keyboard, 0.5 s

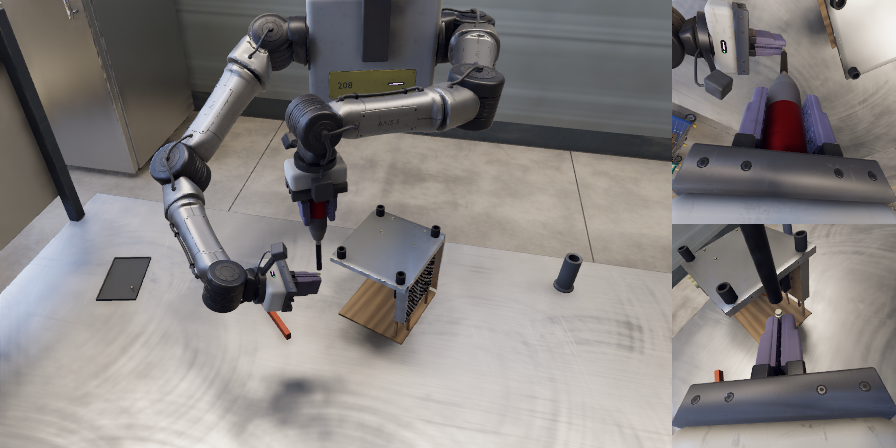R -50 754 725, 91 28 30, 32 0 -95, 2. L -37 580 729, 0 100 -1, 95 0 30, 34. Base. Camera 960, 0 64 77, 100 1 0

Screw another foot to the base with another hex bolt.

R> r13 x2 L> x34
